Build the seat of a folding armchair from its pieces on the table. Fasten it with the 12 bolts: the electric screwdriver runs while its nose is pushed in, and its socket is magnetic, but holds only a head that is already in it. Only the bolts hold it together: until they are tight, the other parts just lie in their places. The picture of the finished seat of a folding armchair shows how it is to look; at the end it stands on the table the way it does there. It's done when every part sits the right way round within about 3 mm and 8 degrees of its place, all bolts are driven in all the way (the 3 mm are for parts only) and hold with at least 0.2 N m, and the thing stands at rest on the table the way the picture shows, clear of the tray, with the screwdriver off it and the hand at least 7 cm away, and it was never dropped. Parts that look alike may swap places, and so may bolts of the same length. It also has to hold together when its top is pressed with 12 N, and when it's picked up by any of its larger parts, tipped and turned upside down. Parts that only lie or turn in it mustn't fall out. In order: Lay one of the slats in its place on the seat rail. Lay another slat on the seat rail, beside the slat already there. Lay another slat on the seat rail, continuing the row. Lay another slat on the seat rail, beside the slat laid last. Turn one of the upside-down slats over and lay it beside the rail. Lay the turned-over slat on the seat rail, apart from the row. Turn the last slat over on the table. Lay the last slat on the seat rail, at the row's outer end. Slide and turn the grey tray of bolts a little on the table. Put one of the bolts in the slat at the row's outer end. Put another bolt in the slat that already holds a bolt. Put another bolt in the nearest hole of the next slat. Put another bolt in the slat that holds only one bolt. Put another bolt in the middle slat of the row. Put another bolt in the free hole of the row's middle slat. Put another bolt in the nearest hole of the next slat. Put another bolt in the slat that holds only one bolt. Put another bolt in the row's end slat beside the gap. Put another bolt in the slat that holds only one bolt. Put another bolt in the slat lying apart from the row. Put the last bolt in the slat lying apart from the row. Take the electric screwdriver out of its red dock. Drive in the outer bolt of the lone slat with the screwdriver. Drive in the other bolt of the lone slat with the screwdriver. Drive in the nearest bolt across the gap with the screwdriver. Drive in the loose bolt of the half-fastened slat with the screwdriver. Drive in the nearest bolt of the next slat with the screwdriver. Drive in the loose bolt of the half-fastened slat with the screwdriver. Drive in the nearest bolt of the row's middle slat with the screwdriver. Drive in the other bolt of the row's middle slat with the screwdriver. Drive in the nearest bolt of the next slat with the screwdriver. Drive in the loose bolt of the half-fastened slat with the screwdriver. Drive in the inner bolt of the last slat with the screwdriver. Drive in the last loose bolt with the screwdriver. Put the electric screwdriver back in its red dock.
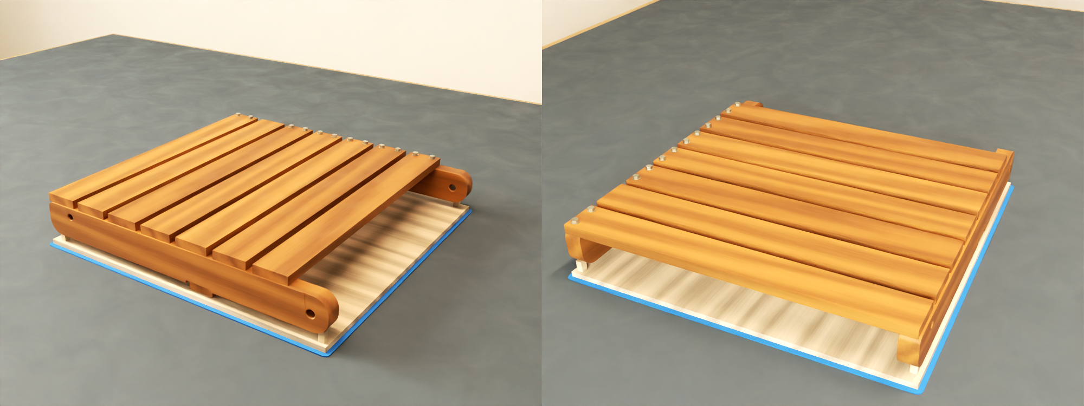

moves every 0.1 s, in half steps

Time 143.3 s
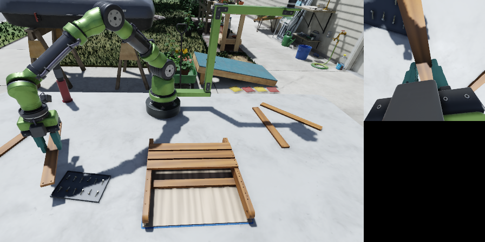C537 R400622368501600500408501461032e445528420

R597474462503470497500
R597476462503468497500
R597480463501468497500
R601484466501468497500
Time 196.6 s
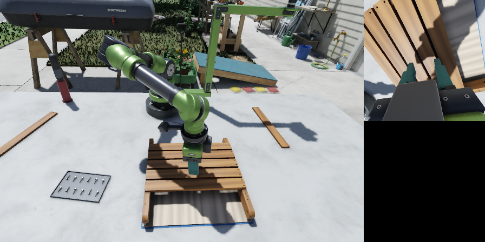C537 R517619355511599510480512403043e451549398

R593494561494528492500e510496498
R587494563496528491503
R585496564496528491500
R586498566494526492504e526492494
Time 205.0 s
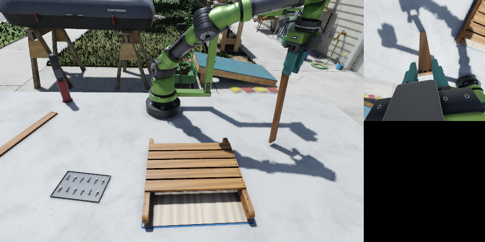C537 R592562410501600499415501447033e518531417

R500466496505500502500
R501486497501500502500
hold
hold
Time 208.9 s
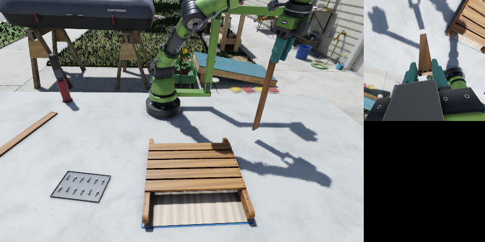C537 R576553411496600506422501437033e506524418

R396490511512474512500
R395492509512474512500e421472514
R394494510512472514500
R392498513511470517500e429474532
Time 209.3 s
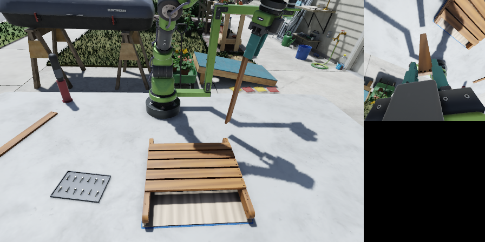C537 R554552413486598512436500423033e489517421

R391500515511468517500
R392504513512464519500e446466573
R395506507511460521500e466462599
R398510504511458526500
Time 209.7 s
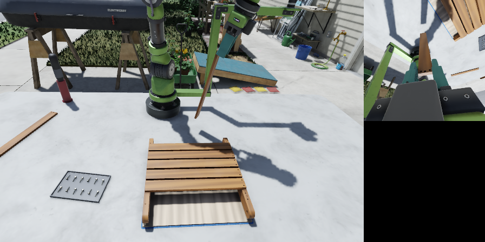C537 R531552416470594514458500409033e477511435

R401516496510454528500e480484565
R407526485508452529500
R414536471504450531500
R431542464503456527500
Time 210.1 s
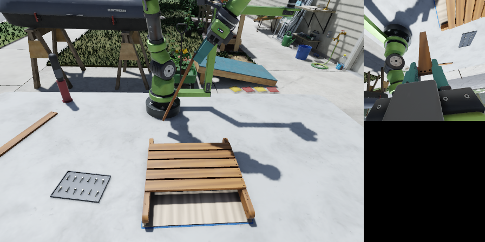C537 R511558413448585505491500400033e471509443

R455548465501468519500
R489546474500482511500e507502486
R530538488500492504500
R556526498e565492505
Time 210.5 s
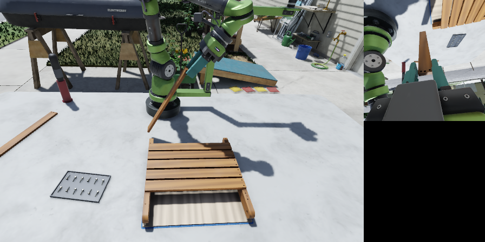C537 R508567407439580497507501400033e473509440

R564518503
R564514503
R566516503
R578524506501500497500
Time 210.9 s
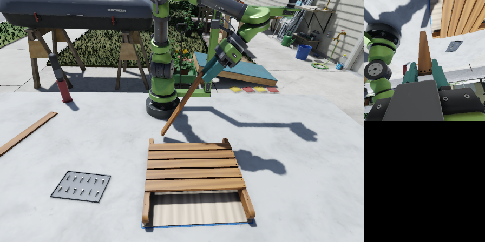C537 R522571408440580496507500400033e484511434

R591532510500500494500
R597538509501500487500e557544428
R596542507500500480500
R594546506501500478500
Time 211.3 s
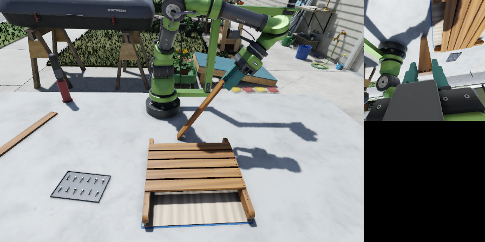C537 R542579410446584496507500400033e496520419

R591550505503500475500e541552444
R587558505502500473500
R585564506502500473500
R580572505502500473500
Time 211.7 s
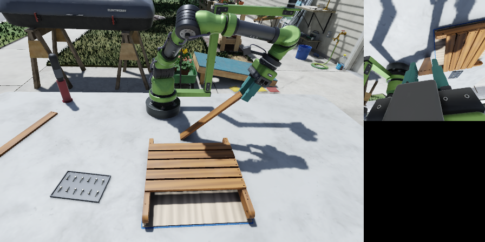C537 R560591411461592497507500400033e506531409

R573578504502500473500e526564454
R564584503502500473500
R556588505504500472500
R547592504504500472500e501568456
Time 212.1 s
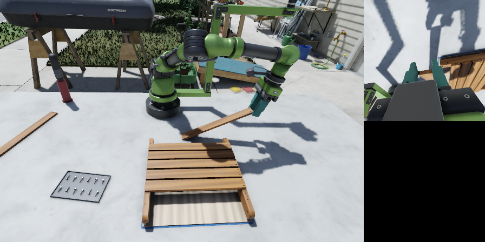C537 R574609412477597499507500400033e511544401

R538592502502500473500
R526584500501500476500
R518572501501500478500e484556468
R511560500501500482500
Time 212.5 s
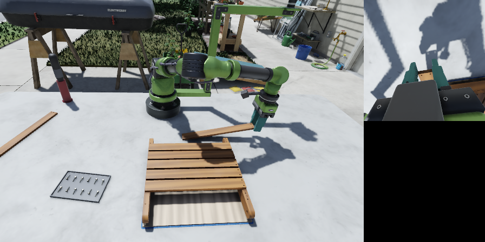C537 R580627413494600500507500400033e510557393

R508550499501500487500
R506538498
R504528498
R502520499
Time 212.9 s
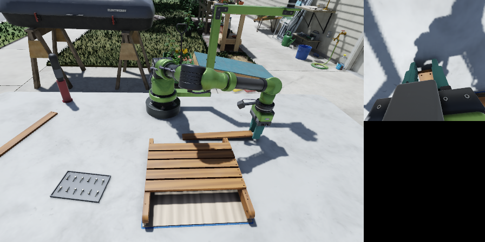C537 R581636413499600500507500400033e509563391

R502516499
hold
hold
hold
hold
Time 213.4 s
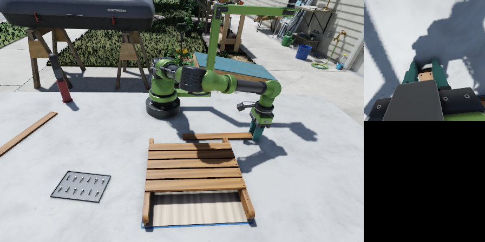C537 R582638413500600500507500400033e509564391

R500500500
R500500500500500500515
hold
hold
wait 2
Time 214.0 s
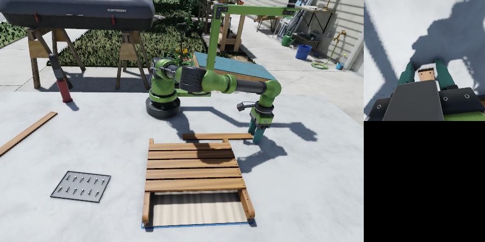C537 R582638413500600500507500400048e509564391

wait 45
R500498500
R500490500
R500484500e496498500
R501482497
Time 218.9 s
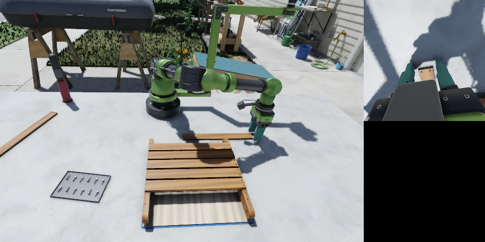C537 R582636413500600500507500400048e509563391

R502486499
hold
hold
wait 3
Re500480506
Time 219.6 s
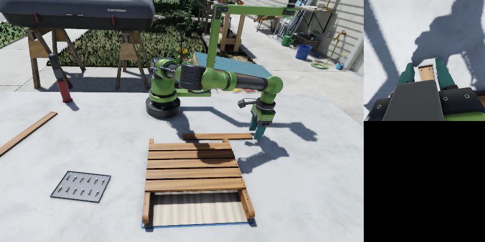C537 R582634413500600500507500400048e509563391

Re504450520
Re509432531
Re511432537
Re513434542
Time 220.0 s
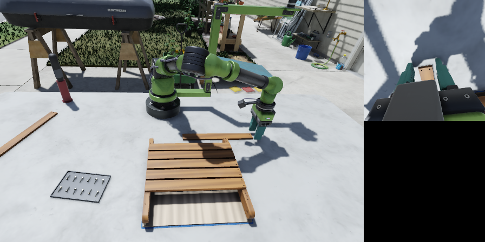C537 R582634413500600500507500400048e511551397

Re515438546
Re518444549
Re519450551
Re519456551
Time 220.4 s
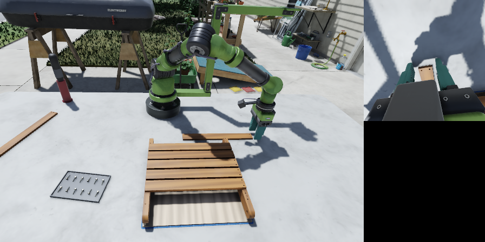C537 R582634413500600500507500400048e515539407

Re522462552
Re522466552
Re522470552
Re522476552
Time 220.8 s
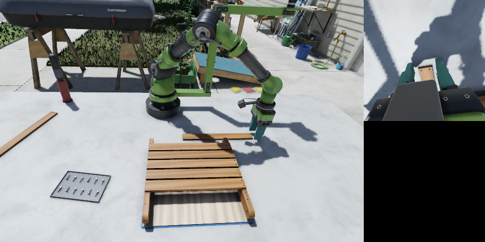C537 R582634412500600500507500400048e519531418

Re522480552
Re517486541
hold
hold
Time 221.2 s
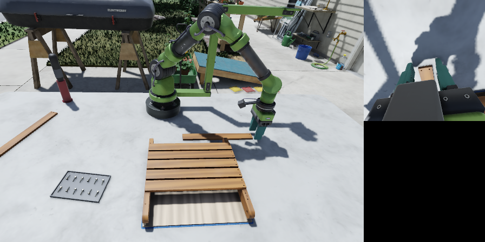C537 R582634412500600500507500400048e523528426

hold
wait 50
R499496498
R499488498
R495480498
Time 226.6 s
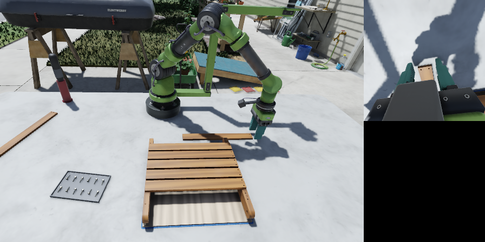C537 R582633412500600500507500400048e522528426

R479482496
R456488494502500499504
R428494493
R407500491500500500500
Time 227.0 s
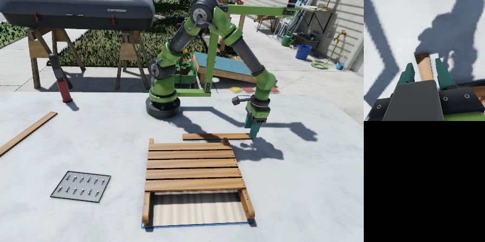C537 R573630411501600500507500400048e515523427

R397504491
R396508494501500502505
R402510498
R415510499500502500497
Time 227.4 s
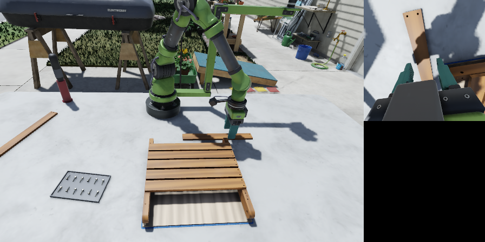C537 R551632410500600501507501400053e504516430

R442510501
R468510502
R487506501
R496502500
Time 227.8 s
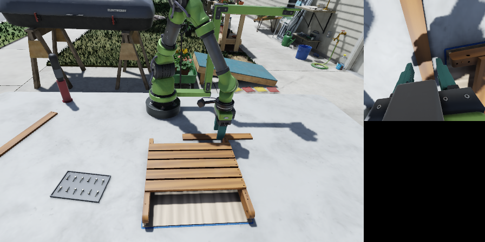C537 R543634410501600500506500400050e500515431

hold
hold
hold
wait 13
R500504500500500500497
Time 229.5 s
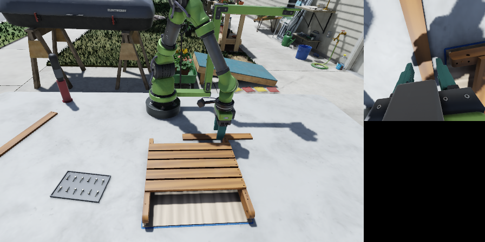C537 R543634410501600500506500400050e500515431

R499510498500500500507
R497514499500500500504
R500516500
R501514502
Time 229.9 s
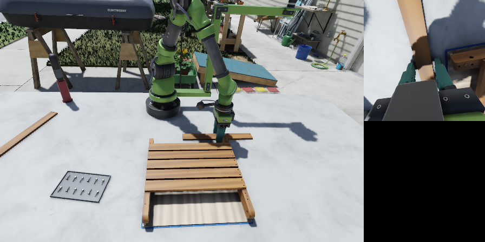C537 R542637410500600500506500400044e501516429

hold
R500502500
hold
R502500499500500500460
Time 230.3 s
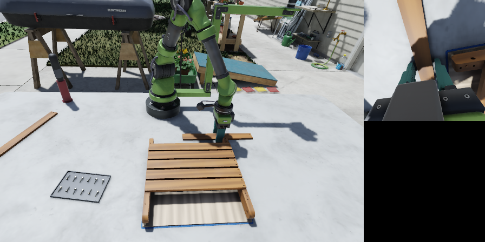C537 R542637410501600500506500400037e502516429

R500500500500500500460
R500500500500500500490
R500500500500500500490
R500500500500500500490
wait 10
R500494500
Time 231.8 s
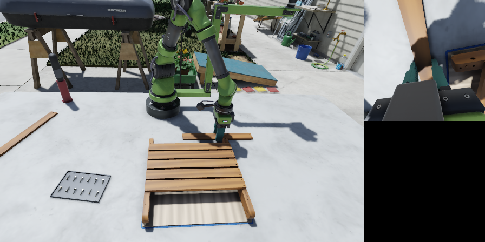C537 R542637410501600500506500400032e502516429

R499484498
R496468495
R490446491
R477430481498500501500
